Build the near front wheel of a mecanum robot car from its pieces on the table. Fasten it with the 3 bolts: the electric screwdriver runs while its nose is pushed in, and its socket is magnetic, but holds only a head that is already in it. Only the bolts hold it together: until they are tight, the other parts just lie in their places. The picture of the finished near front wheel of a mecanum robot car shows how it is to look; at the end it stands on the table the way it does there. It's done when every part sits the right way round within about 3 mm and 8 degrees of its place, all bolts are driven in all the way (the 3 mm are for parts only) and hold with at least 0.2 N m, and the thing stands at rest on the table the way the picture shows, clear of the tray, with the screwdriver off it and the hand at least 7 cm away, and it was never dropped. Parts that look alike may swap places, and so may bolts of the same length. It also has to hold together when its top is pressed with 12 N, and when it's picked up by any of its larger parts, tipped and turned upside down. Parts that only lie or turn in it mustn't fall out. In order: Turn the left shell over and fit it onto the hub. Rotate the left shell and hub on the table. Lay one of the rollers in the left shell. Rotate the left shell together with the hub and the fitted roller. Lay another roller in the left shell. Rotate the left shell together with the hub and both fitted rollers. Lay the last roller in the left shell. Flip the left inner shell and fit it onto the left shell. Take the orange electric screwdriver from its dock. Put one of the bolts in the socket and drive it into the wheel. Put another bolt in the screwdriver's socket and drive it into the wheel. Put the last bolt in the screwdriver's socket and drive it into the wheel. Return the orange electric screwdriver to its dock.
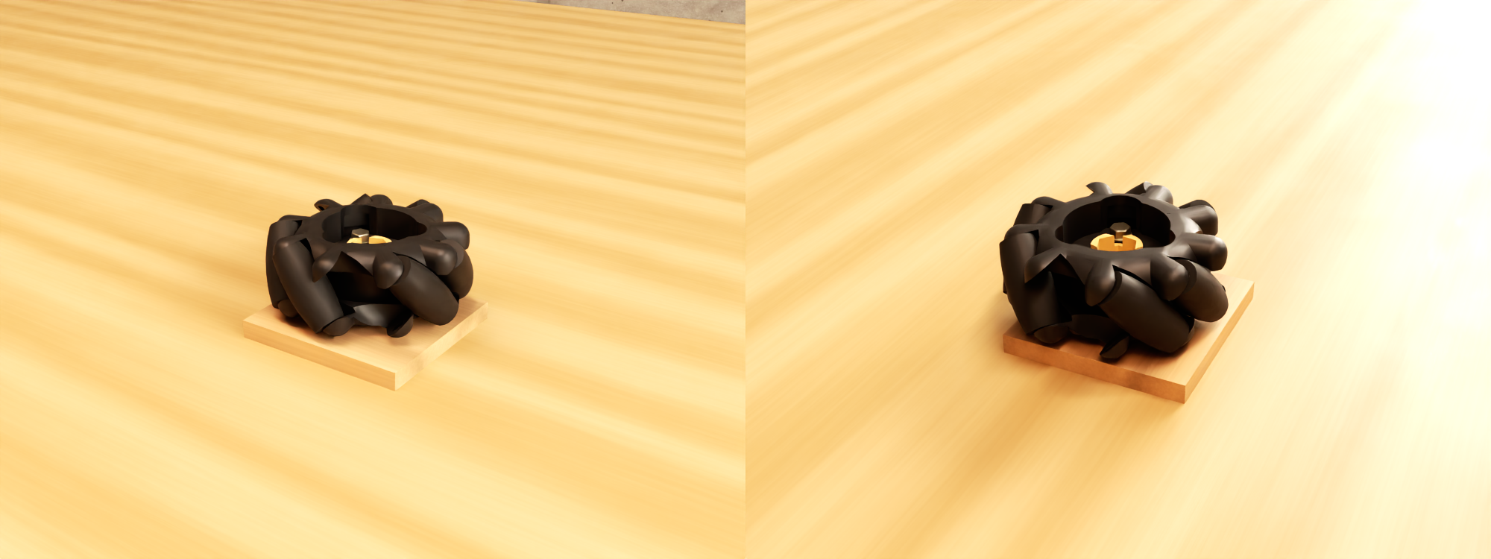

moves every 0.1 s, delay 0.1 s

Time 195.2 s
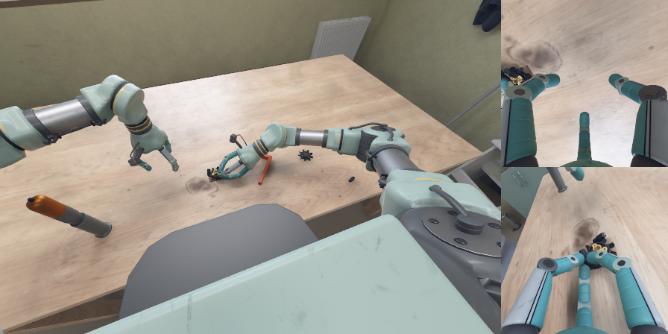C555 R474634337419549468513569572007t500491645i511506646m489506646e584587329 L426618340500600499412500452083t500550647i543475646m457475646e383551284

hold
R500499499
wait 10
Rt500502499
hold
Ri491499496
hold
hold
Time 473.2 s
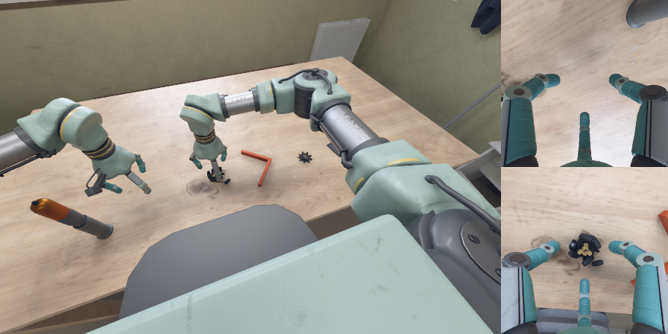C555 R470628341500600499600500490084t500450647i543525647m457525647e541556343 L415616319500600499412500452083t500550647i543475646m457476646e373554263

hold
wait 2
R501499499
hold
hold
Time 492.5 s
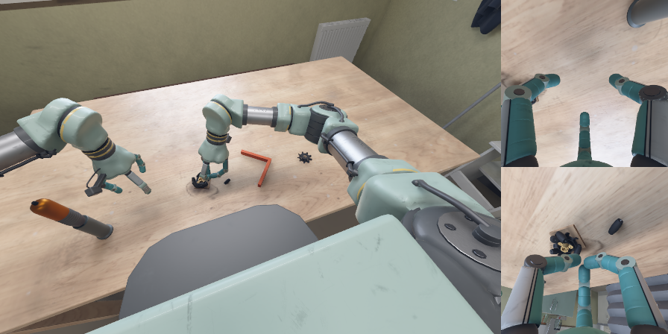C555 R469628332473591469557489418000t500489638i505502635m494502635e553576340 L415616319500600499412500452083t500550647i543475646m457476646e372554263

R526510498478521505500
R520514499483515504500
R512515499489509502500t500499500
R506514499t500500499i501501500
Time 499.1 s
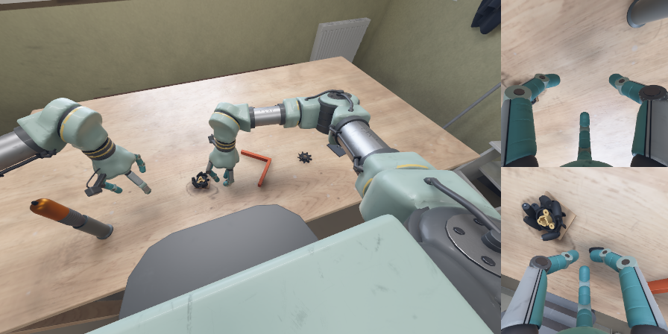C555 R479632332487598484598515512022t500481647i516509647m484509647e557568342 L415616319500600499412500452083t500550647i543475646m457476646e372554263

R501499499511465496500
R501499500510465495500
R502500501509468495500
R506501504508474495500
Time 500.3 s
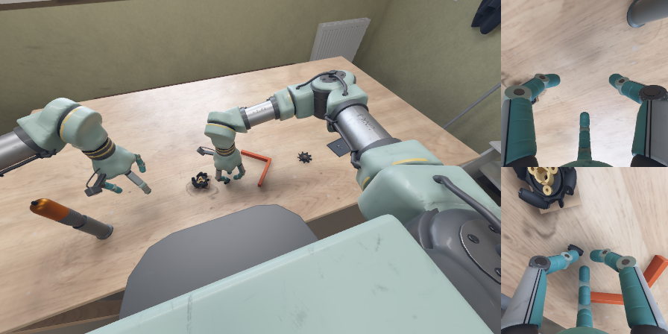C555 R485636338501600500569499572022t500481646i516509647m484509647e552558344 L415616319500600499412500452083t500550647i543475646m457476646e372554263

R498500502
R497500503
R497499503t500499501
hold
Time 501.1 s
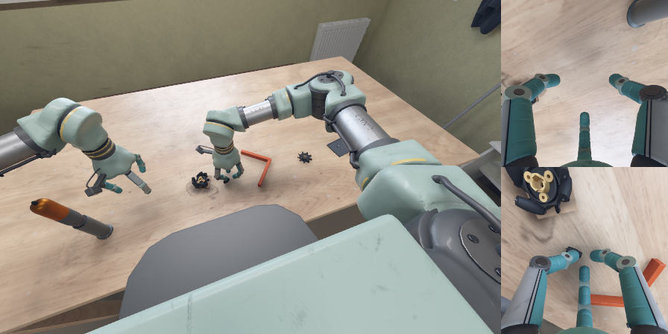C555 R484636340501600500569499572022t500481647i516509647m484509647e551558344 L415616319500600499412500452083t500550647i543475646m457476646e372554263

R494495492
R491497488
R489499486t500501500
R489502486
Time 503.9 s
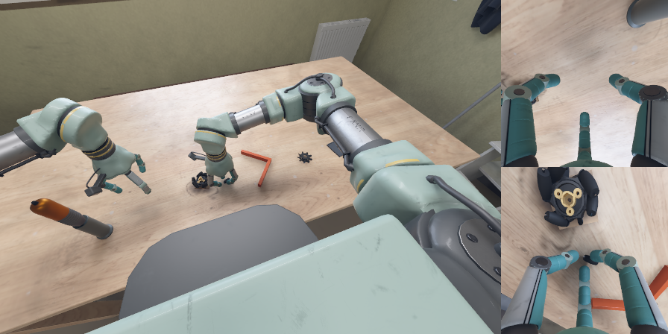C555 R479637334501600500569499572022t500481647i516509647m484509647e545559344 L415616319500600499412500452083t500550647i543475646m457476646e373554263

R502504500
R502505500
R502505500
R501505500
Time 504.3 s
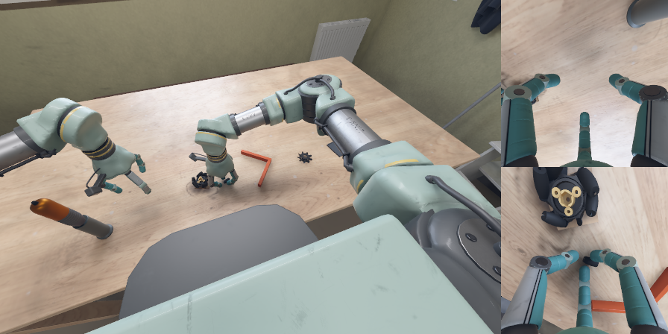C555 R479638334501600500569499572022t500481647i516509647m484509647e545560344 L415616319500600499412500452083t500550647i543475646m457476646e373554263

R501505499
R501499499t500499500
hold
hold
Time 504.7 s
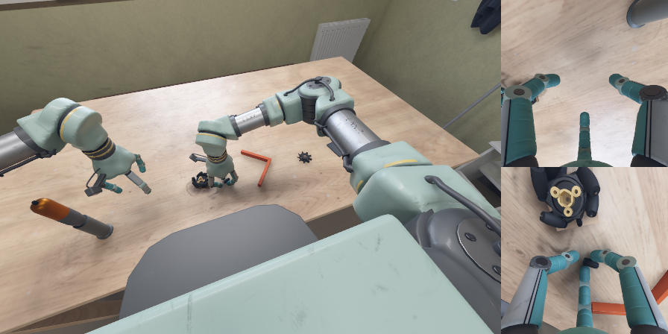C555 R479639334501600500569499572021t500482646i516509647m484509647e545560344 L415616319500600499412500452083t500550647i543475646m457476646e372554263

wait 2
Ri501501500
Rt500499500
hold
Rt500499500
Rt500503500i497498500m504498500
Rt500504500i496498500
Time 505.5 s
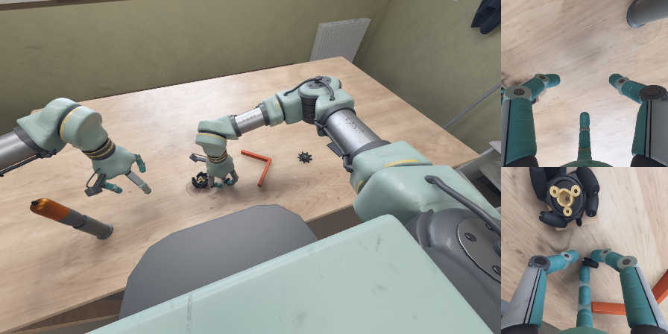C555 R479639334501600500569499572023t500481646i517510646m484509647e545560344 L415616319500600499412500452083t500550647i543475646m457476646e373554263

Rt500505500m504497500
Rt500505500i496498500m505497500
Rt500505500i496498500
R501500499t500501500i499499499m502499499
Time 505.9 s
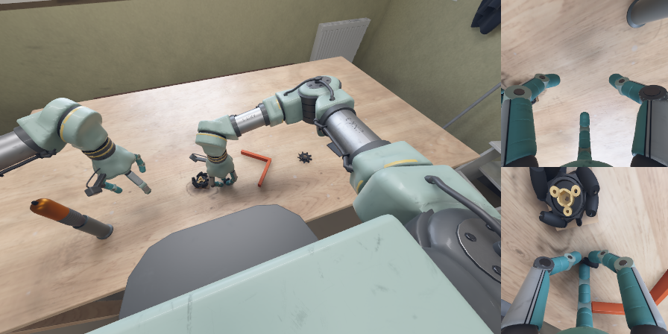C555 R479639334501600500569499572013t500486646i513508647m488507647e545560344 L415616319500600499412500452083t500550647i543475646m457476646e372554263

Rt500502498i495497497m506497496
R501501499t500502498i494497496m507496496
Rt500504498i492496496m508496496
Ri493497497
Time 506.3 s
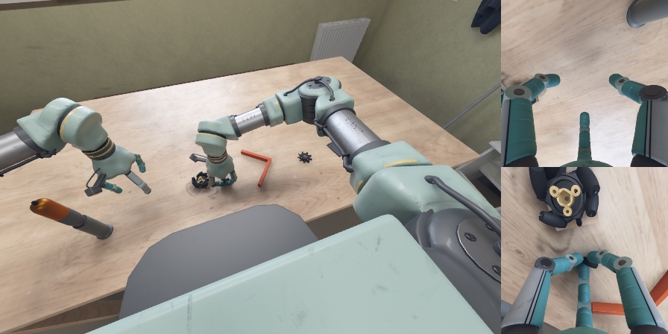C555 R479639334501600500569499572009t500489645i512506646m489505646e545560343 L415616319500600499412500452083t500550647i543475646m457476646e373554263

Rm507498497
hold
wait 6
Rm507499497
Ri492498497
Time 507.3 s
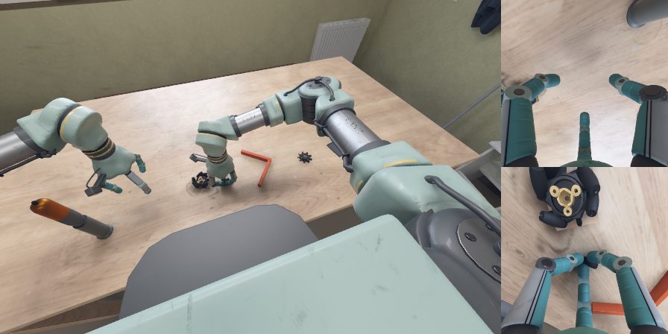C555 R479639334501600500569499572008t500490645i513506646m490504646e545560344 L415616319500600499412500452083t500550647i543475646m457476646e373554263

hold
hold
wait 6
Rm508499497
hold
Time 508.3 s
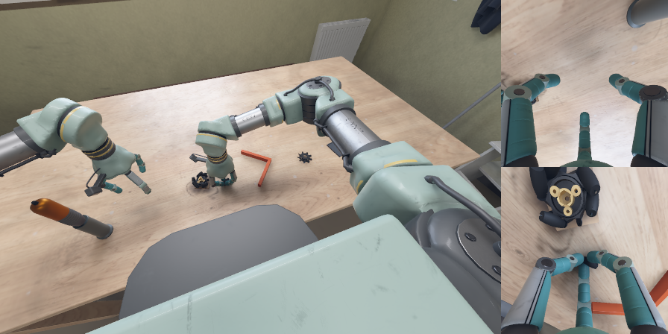C555 R479639334501600500569499572008t500490645i512506646m490505646e545560344 L415616319500600499412500452083t500550647i543475646m457476646e373554263

hold
hold
hold
hold
Rt500501500
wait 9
R501498500
R501496500
R501492500
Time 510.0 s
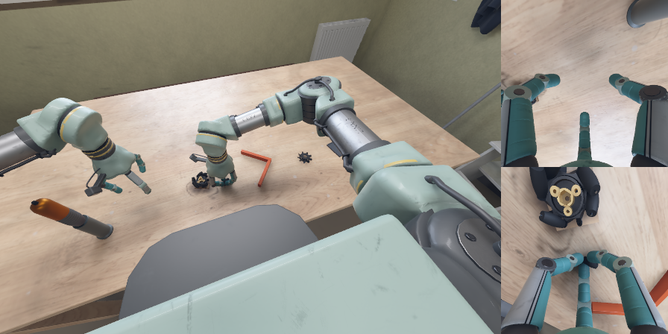C555 R479639334501600500569499572008t500489645i513506646m490505646e545560344 L415616319500600499412500452083t500550647i543475646m457476646e373554263

R501490500i491498496
R501490499
R501492499
hold
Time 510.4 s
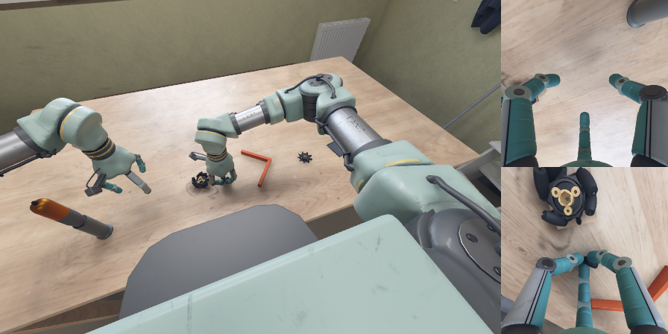C555 R479637334501600500569499572008t500490645i513506646m490505646e546559344 L415616319500600499412500452083t500550647i543475646m457476646e373554263

hold
hold
Ri490497496
hold
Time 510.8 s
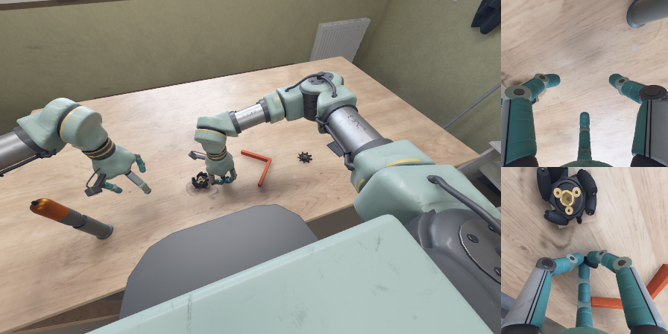C555 R479636334501600500569499572008t500490645i513506646m490505646e546558344 L415616319500600499412500452083t500550647i543475646m457476646e373554263

Ri491498496
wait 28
Rt501500500
hold
hold
hold
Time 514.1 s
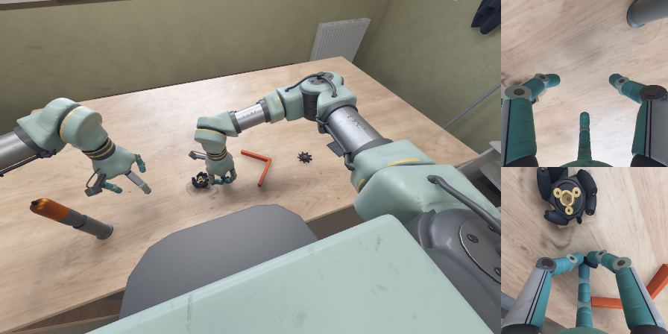C555 R479636334501600500569499572008t500489646i512506646m490505646e546558344 L415616319500600499412500452083t500550647i543475646m457476646e373554263

Rm508499497
hold
hold
Ri490498495m508499496
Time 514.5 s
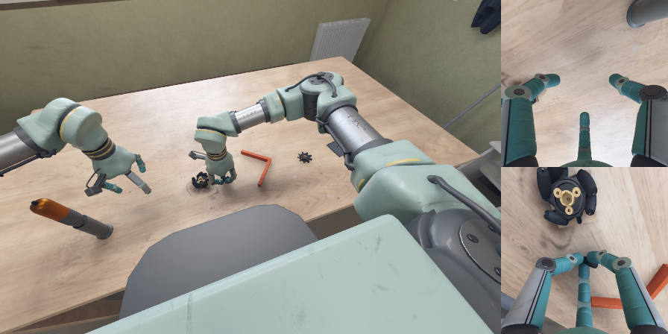C555 R479636334501600500569499572008t500489646i512506646m490505646e546558344 L415616319500600499412500452083t500550647i543475646m457476646e373554263

hold
Ri491498496
hold
hold
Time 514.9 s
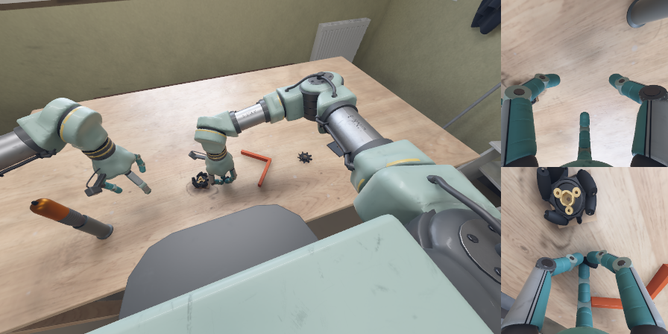C555 R479636334501600500569499572008t500489646i512506646m490505646e546558344 L415616319500600499412500452083t500550647i543475646m457476646e373554263

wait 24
R501497499 L502499503
R501495499 L503500510
R501491499 L505502520
R501486499 L506504531
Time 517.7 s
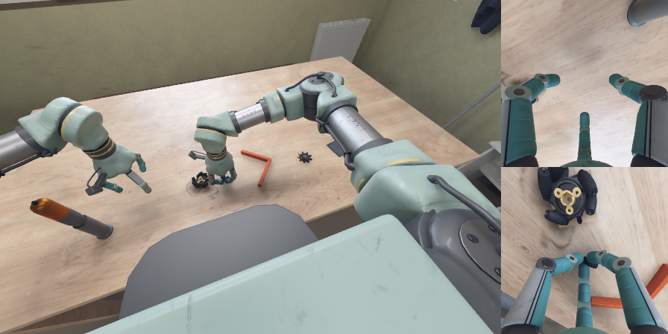C555 R479636334501600500569499572008t500489646i512506646m490505646e546558344 L415616320500600499412500452083t500550647i543475646m457476646e373554264

R501481500500499501500 L506505536
R500478500499499502500 L506505533500501500500
R500478499498498504500 L505503524
R499482499496497507500
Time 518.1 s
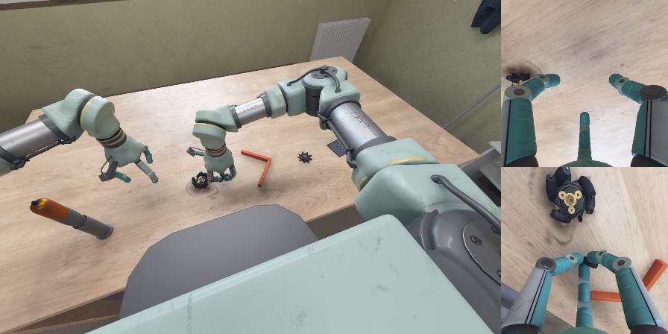C555 R479631334500600500569500572008t500489646i512506646m490505646e547555344 L417618330500600499412500452083t500550647i543475646m457476646e379555272

R497487499494495511500
R496493499492494514500
R495497499492493517500
R495499499492493518500
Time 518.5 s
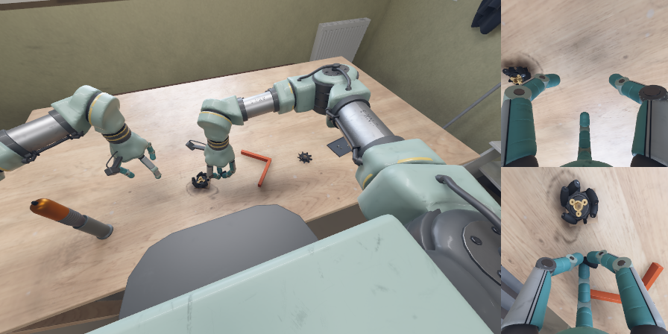C555 R478626334490599494565511575008t500489646i512506646m490505646e553555344 L417618334500600499412500453083t500550647i543475646m457476646e380555274

R494500499492492519500
R494500499492492520500
R494501499492493520500
R494501499492493520500
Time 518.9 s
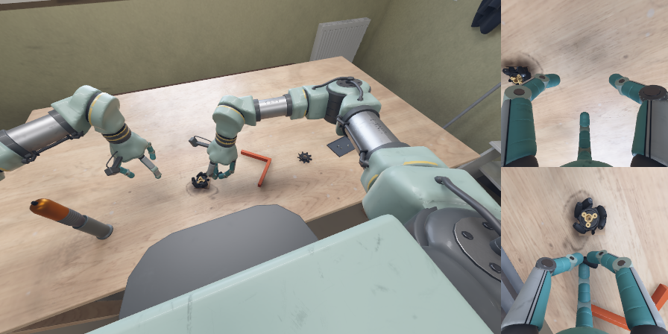C555 R475626333471594483553531579008t500489646i512506646m490505646e562562343 L417618334500600499412500453083t500550647i543475646m457476646e380555274

R494501499492493520500
R494501499493493520500
R494501500494494521500
R494501499494494521500
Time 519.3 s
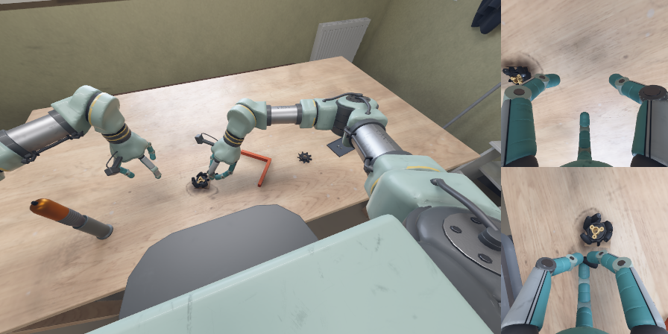C555 R472626333452583471538549579008t500489646i512506646m490505646e570571340 L417618334500600499412500453083t500550647i543475646m457476646e380555274

R494501499494495521500
R493501499495495521500
R494502499495496520500
R494504499496496518500
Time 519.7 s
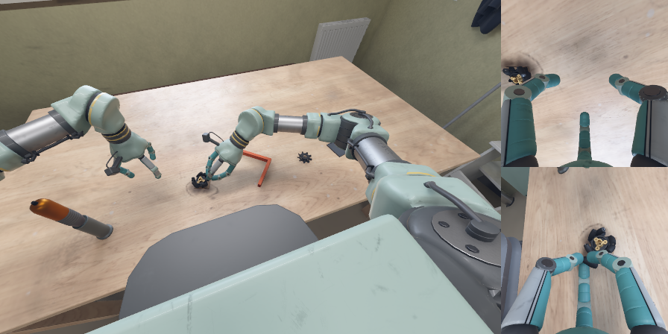C555 R469627332436567462519561577008t500489646i512506646m490505646e574580336 L417618334500600499412500453083t500550647i543475646m457476646e380555274

R495506499497497515500
R496509499498497511500
R498511499
R500512498499499503500
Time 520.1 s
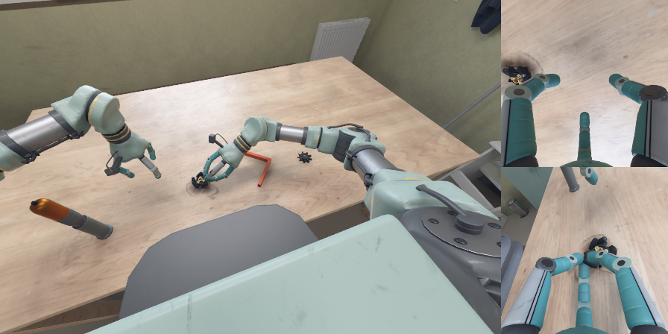C555 R467628332427553457504567575008t500489646i512506646m490505646e575589331 L417618334500600499412500453083t500550647i543475646m457476646e380555274

R500510498
R500508499
R500505499t500501499i491497496
hold
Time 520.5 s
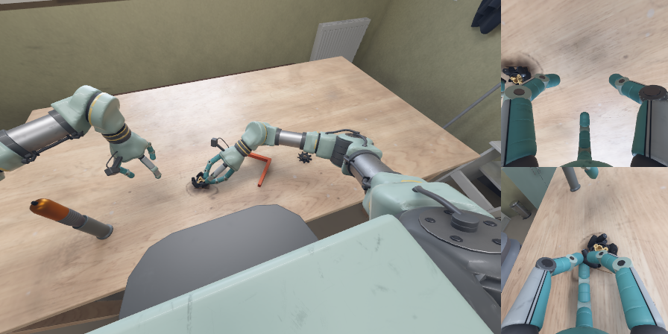C555 R467632332426551456502567574008t500489646i512506646m490505646e574592330 L417618334500600499412500453083t500550647i543475646m457476646e380555274

hold
hold
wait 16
Ri490498495
hold
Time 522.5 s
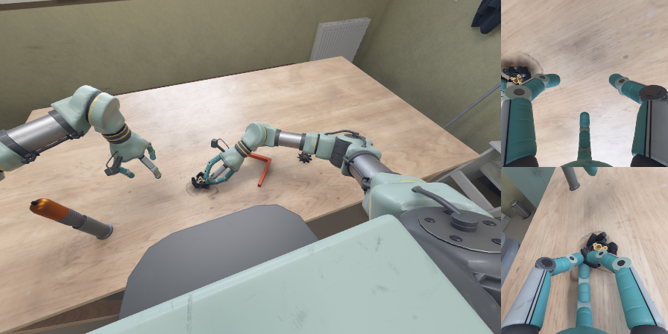C555 R467633332426551456502567574008t500489645i512506646m490505646e574592330 L417618334500600499412500453083t500550647i543475646m457476646e380555274

hold
Ri491498496
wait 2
Rt500500501
hold
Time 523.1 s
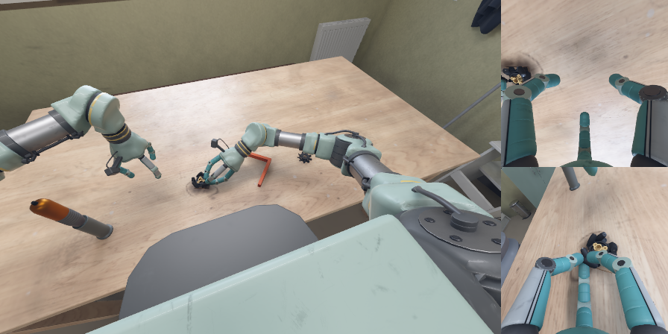C555 R467633332426551456502567574008t500489645i512506646m490505646e574592330 L417618334500600499412500453083t500550647i543475646m457476646e380555274

R500499499
R499500498
R498501498500501499500t500501499
R498502497
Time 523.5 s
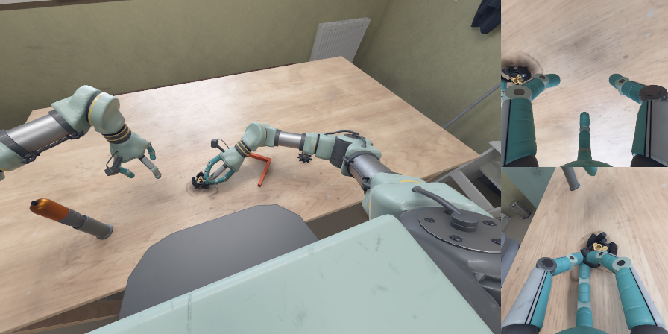C555 R467633332426551456502567574008t500489646i512506646m490505646e574592330 L417618334500600499412500453083t500550647i543475646m457476646e380555274

R498502498
hold
hold
R500500500
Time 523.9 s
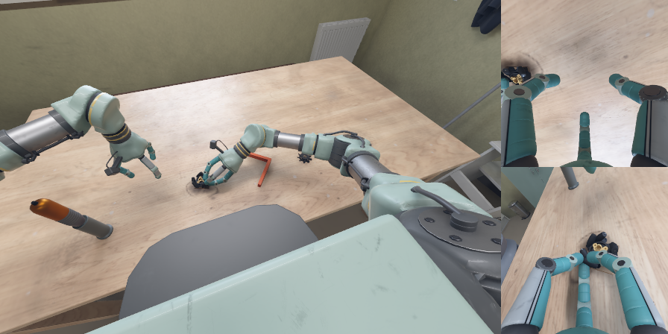C555 R466634332426551456503567574008t500489645i512506646m490505646e573593330 L417618334500600499412500453083t500550647i543475646m457476646e380555274

R501500500
R501500500
R501500500
hold
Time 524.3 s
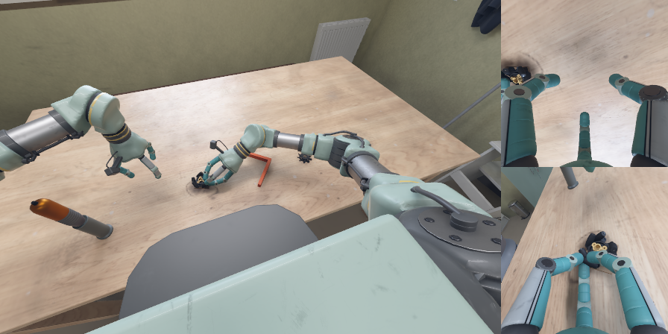C555 R466635332426551456503567574008t500489645i512506646m490505646e573593330 L417618334500600499412500453083t500550647i543475646m457476646e380555274

hold
hold
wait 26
R500498499500502499500
R499498499500504497500
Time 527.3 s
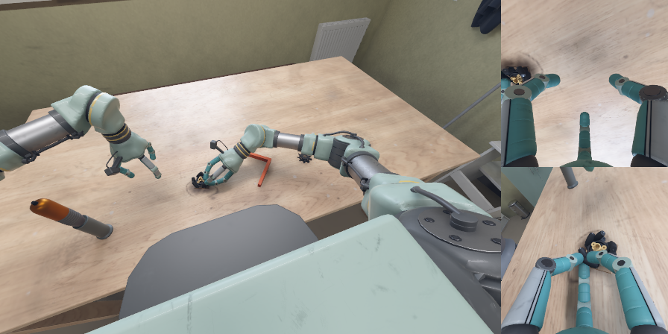C555 R466635332426551456503567574008t500489645i512506646m490505646e573593330 L417618334500600499412500453083t500550647i543475646m457476646e380555274

R499498499500504497500
hold
Ri496499498m504500499
Rt500499500i501500500m500501500
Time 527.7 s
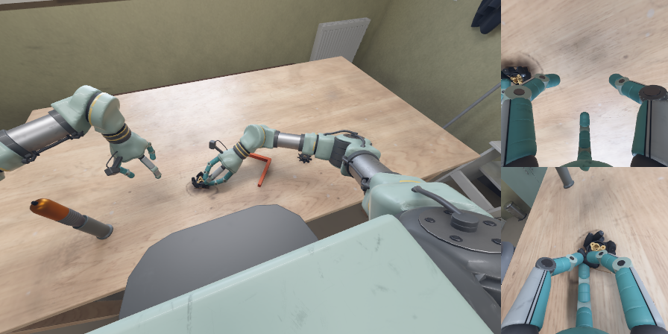C555 R466635332426553459508567573008t500489645i512506646m490505646e574592330 L417618334500600499412500453083t500550647i543475646m457476646e380555274

Rt500498500i501501500m499501500
Rt500497500i502501500m497502500
Rt500496500i502502500m497502500
Rm497502500
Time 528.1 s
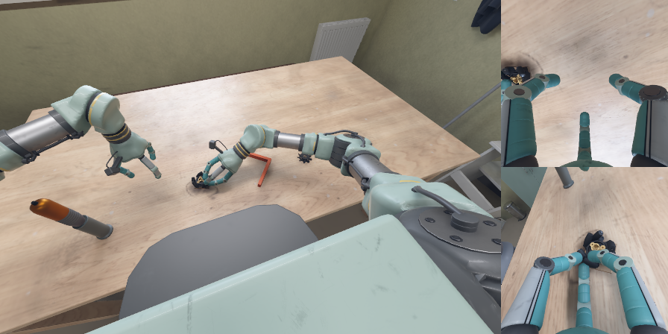C555 R466635332426553459508567573012t500487645i514507646m488505646e574592330 L417618334500600499412500453083t500550647i543475646m457476646e380555274

Rm497502500
Ri501501500
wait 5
Ri501501500
hold
hold
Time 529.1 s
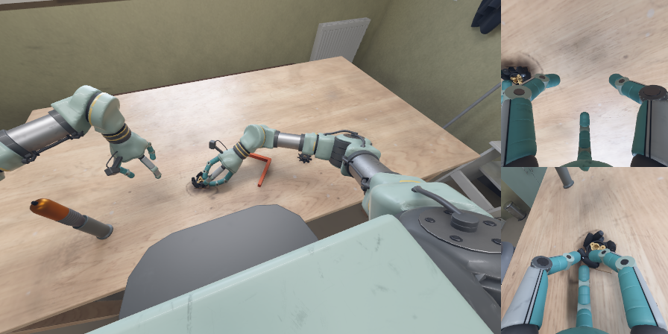C555 R466635332426553459508567573017t500484645i515508646m485508646e574592330 L417618334500600499412500453083t500550647i543475646m457476646e380555274

hold
Ri500501500
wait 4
Ri500502501
hold
hold
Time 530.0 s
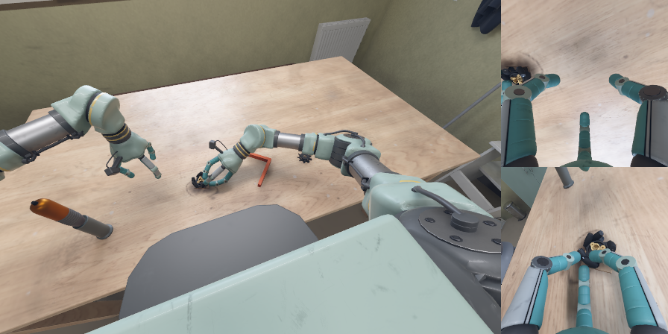C555 R466635332426553459508567573018t500484645i515508646m485508646e574592330 L417618334500600499412500453083t500550647i543475646m457476646e380555274

hold
hold
Ri500501500
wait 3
Ri501500500
hold
hold
